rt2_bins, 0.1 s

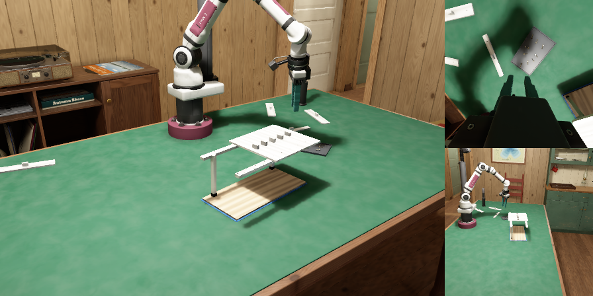R 318 228 149, -11 13 -99, 83 -53 -16, 24. Camera 1231 -710 570, -75 52 -41, 57 82 0

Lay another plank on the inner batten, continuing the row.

0 122 140 124 124 130 114 178
